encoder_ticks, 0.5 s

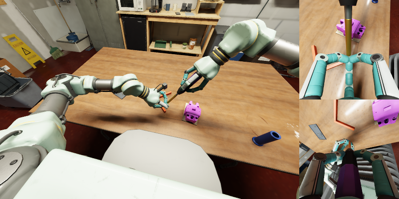R joints 98 38 -84 103 -90 90 12, 460 -69 233, -12 48 -87, -91 -41 -10, 26, tips 0 -20 144, 17 12 144, -19 12 144. L joints 71 42 -82 126 -129 55 -62, 438 -2 107, 22 -71 -67, -74 -57 37, 0, tips 0 8 131, 7 -4 131, -6 -3 131. Torso joints 284. Base. Camera 101 16 553, 61 14 -78, 22 -98 0
3163,2484,1088,3217,1029,3070,2183,26,0,-20,144,17,12,144,-19,12,144,2853,2521,1112,3480,578,2673,1346,0,0,8,131,7,-4,131,-6,-3,131,284,0,0,2048

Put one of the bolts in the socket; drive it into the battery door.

3158,2483,1095,3216,1031,3072,1774,11,-2,-6,137,-13,3,125,15,-4,119,2853,2521,1112,3480,577,2674,1346,0,0,6,130,5,-3,129,-4,-3,130,284,0,0,2048
